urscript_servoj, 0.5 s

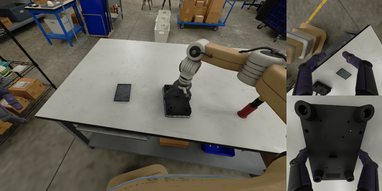R joints 77 36 -83 70 -82 -10 51, 457 -318 38, 3 3 -100, 30 95 4, 121, tips 0 -71 146, 0 66 146. L joints 139 35 -123 109 -76 34 3, 370 290 277, 0 1 -100, 90 43 0, 44, tips 0 30 146, 0 -30 146. Torso joints 472. Base. Head -15 50. Camera 99 -20 577, 62 -17 -77, -26 -97 0
servoj([1.3519, 0.6202, -1.4447, 1.2256, -1.4389, -0.1723, 0.8850]) # right
rq_move(10) # right
set_thumb([0.000, -0.071, 0.146]) # right
set_index([0.000, 0.066, 0.146]) # right
servoj([2.4187, 0.6192, -2.1438, 1.9096, -1.3209, 0.5884, 0.0459]) # left
rq_move(166) # left
set_thumb([0.000, 0.030, 0.146]) # left
set_index([0.000, -0.030, 0.146]) # left
set_torso([0.472])
set_base([0.000, 0.000, 0.0000])
set_head([-0.2613, 0.8735])

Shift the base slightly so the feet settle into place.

servoj([1.3473, 0.6325, -1.4414, 1.2435, -1.4335, -0.1698, 0.8799]) # right
rq_move(40) # right
set_thumb([0.000, -0.069, 0.146]) # right
set_index([0.000, 0.063, 0.147]) # right
set_thumb([0.000, 0.031, 0.146]) # left
set_base([0.000, 0.000, 0.0001])
set_head([-0.2594, 0.8735])
